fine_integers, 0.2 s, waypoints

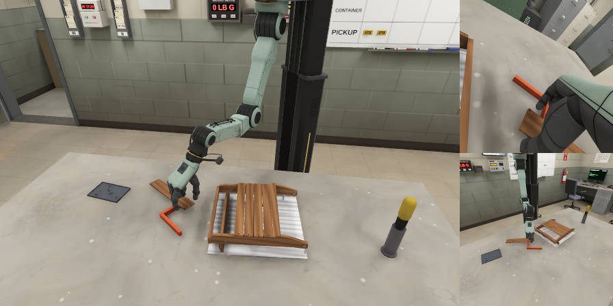R 600 386 43, -1 0 -100, 92 39 -1, 43, tips 19 14 149, 19 98 150, 8 53 89, -14 49 80. Base. Camera 716 1216 768, -29 -80 -53, -94 34 -1
60027,38560,4326,-17298,-26182,121,4271,1942,1371,14891,1917,9825,14981,813,5279,8933,-1364,4857,7976,0,0,0

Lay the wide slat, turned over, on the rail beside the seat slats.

60035,38572,3612,-17306,-26186,84,4221,1950,1381,14893,1916,9846,14982,813,5205,8926,-1363,4856,7987,0,-1,-1
